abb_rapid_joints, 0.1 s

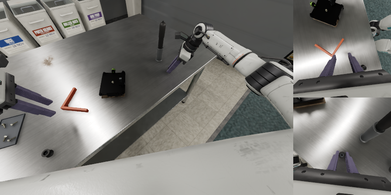R joints 66 34 -58 56 -100 77 -47, 637 -243 20, 18 35 -92, 88 -47 0, 26. L joints 51 77 -43 117 -87 88 -28, 402 326 117, 11 -22 -97, -90 -44 0, 50. Torso joints 288. Camera 140 -12 485, 55 -9 -83, -17 -99 0
T_ROB_R: MoveAbsJ [65.6,33.8,-57.9,56.4,-99.6,77.2,-47.4], vmax, fine, tool0;
T_ROB_R: g_MoveTo 26.4;
T_ROB_L: MoveAbsJ [50.6,76.9,-43.0,116.7,-86.9,88.3,-27.7], vmax, fine, tool0;
T_ROB_L: g_MoveTo 50.0;
Set_torso [287.8];

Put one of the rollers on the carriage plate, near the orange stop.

T_ROB_R: MoveAbsJ [66.5,34.2,-57.7,57.3,-99.4,78.4,-46.6], vmax, fine, tool0;
T_ROB_R: g_MoveTo 16.5;
